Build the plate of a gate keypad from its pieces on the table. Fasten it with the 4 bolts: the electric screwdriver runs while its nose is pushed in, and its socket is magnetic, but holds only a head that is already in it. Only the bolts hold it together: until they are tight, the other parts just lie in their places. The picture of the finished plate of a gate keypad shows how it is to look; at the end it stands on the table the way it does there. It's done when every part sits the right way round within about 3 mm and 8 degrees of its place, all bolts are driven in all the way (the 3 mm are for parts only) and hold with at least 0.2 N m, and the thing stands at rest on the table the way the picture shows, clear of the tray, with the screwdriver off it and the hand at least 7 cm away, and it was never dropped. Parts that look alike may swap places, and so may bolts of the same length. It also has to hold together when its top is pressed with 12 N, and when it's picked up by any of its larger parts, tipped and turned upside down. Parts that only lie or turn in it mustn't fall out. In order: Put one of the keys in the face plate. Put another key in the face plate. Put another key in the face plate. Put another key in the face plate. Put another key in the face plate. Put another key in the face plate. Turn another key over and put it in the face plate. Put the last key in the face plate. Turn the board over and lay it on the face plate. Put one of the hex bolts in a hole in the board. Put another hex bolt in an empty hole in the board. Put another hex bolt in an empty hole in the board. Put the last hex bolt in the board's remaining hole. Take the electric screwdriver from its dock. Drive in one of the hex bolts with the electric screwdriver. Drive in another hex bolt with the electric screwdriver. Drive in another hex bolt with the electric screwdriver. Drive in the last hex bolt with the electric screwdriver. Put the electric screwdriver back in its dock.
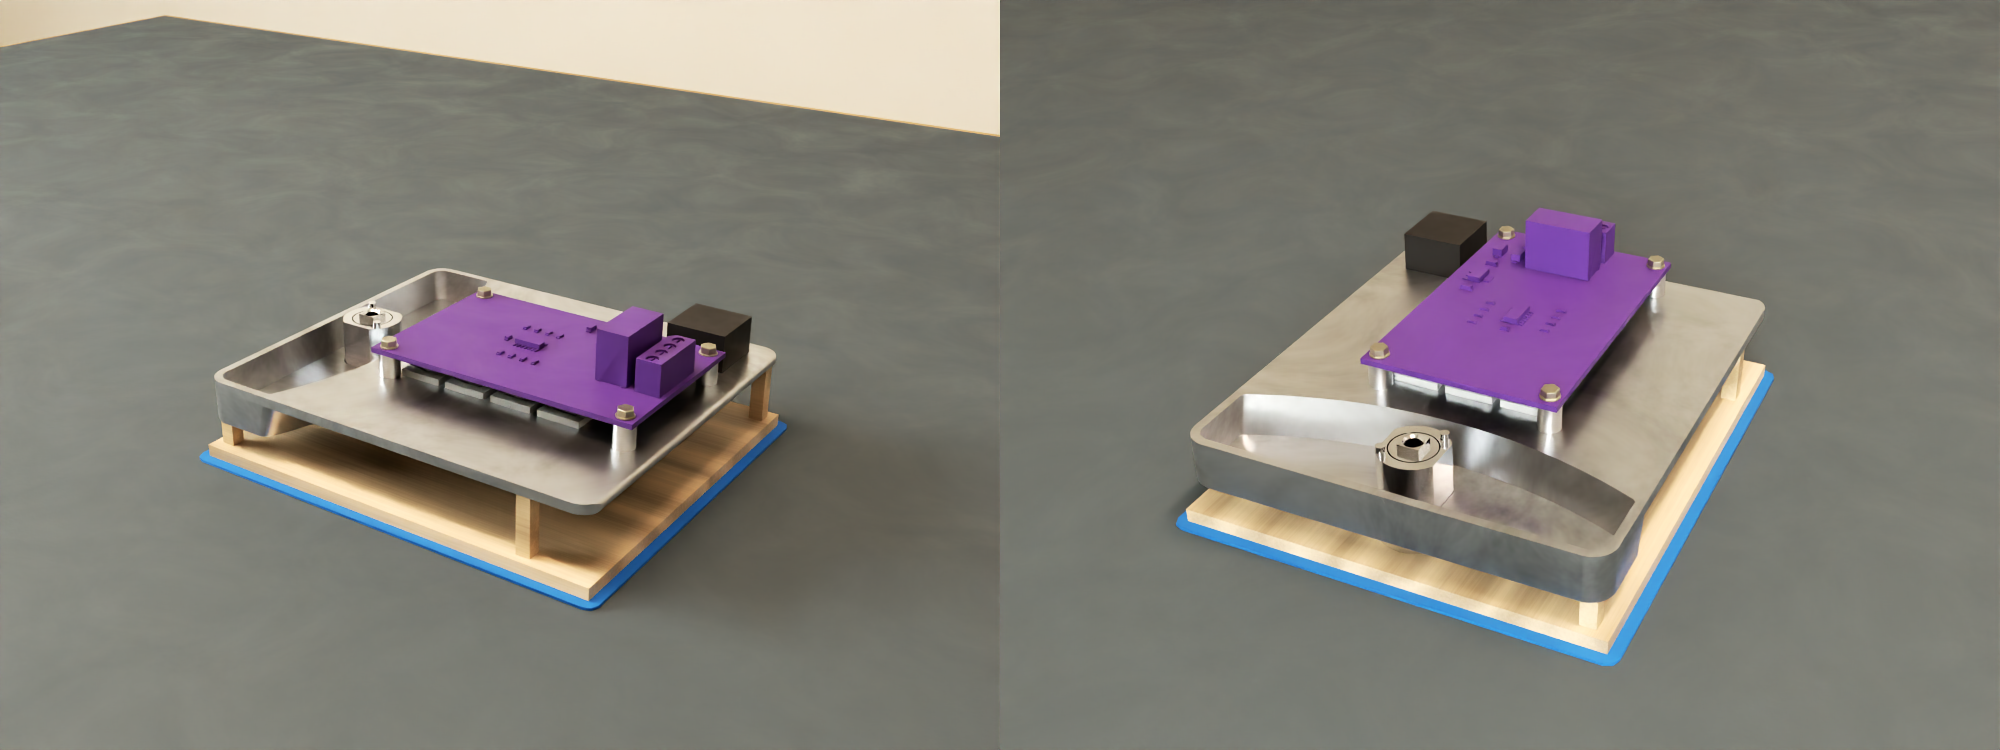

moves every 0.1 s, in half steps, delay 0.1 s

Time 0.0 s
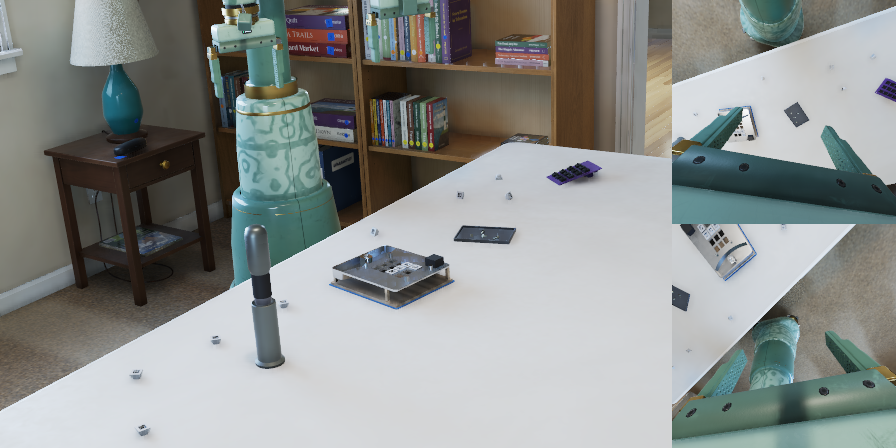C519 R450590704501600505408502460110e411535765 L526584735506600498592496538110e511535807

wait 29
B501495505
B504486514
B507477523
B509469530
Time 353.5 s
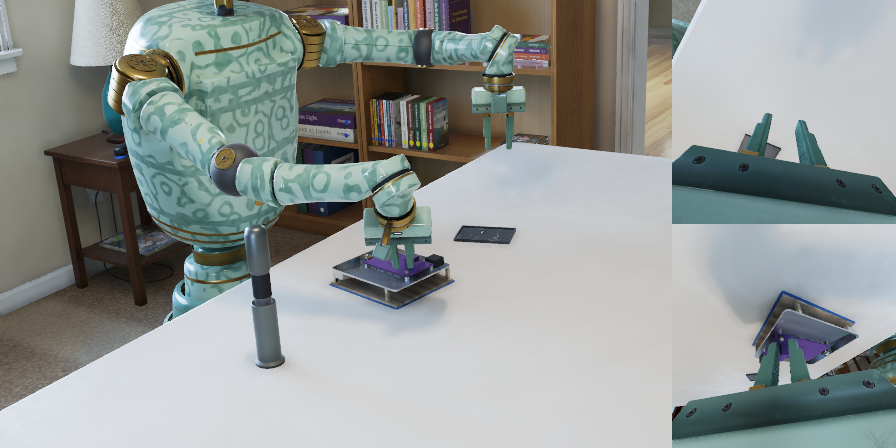C519 R513657640509584553401504511014e446614645 L575643753501600494598498478034e547599819

R416458467481482494500 L485536411498556499503
R402466464476478494500 L487536412497556501500
R399472462476476494508 L489538411496556500495
R398474464476476496500 L488540410496556500500
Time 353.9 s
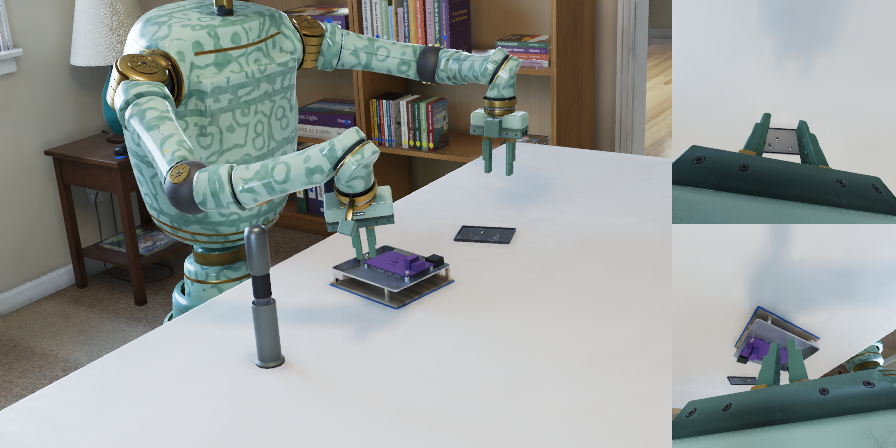C519 R494649633507592538401509496018e425616634 L572652735497600493580498440032e548607801

R398472464475474498505 L486540410496554498500
R400472465475474498500e411484474 L485542411496552498500
R404470464474474500505 L489544417496548498500
R404472464476474501500 L492546432496540498500
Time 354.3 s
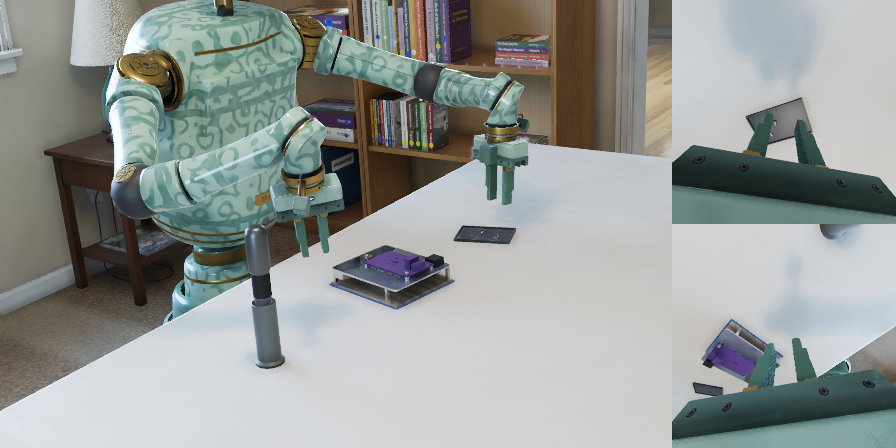C519 R473643625504598520403509476028e405612628 L569661716493600493551497414032e544613782

R408472466478478502505 L495542450496528498500
R415478469481482503500 L497532471496516498500
R430484475486486503500 L501522487499508497500
R452492484492492503500 L504512495
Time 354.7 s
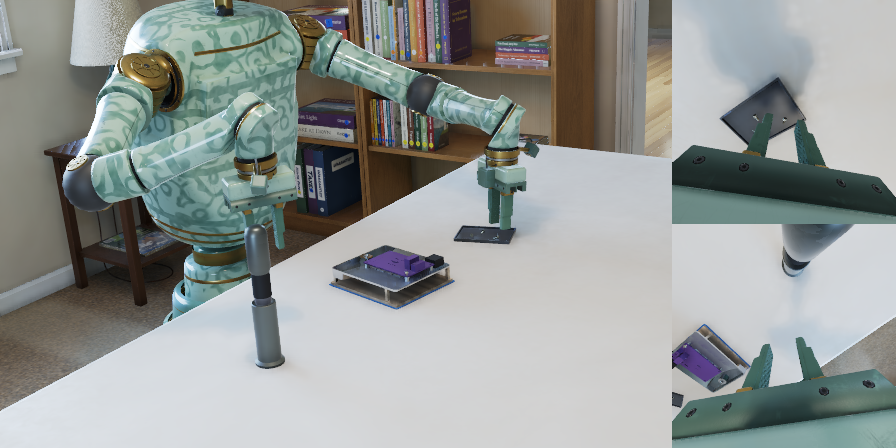C519 R456639619501600506408504462033e388607626 L569668709492599493538496408032e541616774

R471496492497496503500 L502506496498500499500
R484498496
R491498496
hold
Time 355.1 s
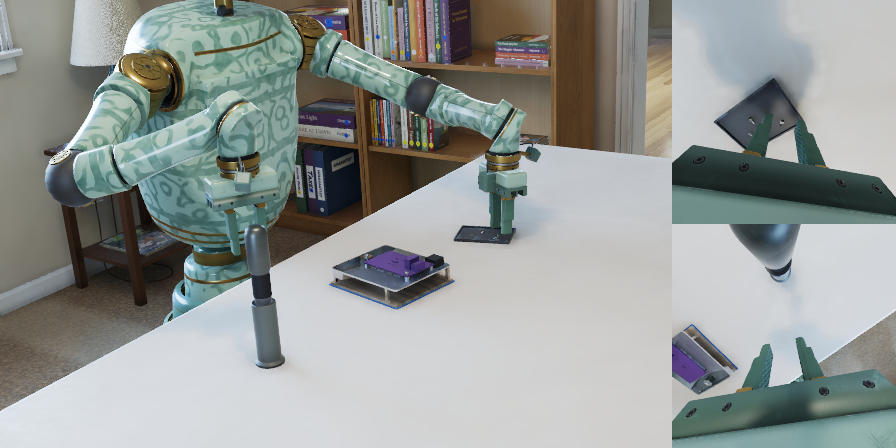C519 R452638617500600505408502460033e384605627 L569669709493599492538495408032e540616773

hold
hold
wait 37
L500498500500500500479
L498502499
